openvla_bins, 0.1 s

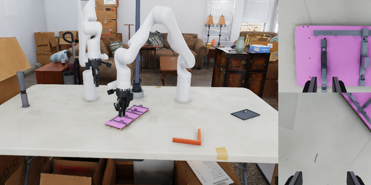R -254 -61 1341, 0 94 33, 29 32 -90, 61. L -91 107 1223, -6 93 36, 51 -28 82, 22. Camera 585, 0 -94 -33

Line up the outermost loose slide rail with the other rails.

115 119 128 128 141 133 181 128 128 128 128 128 126 65
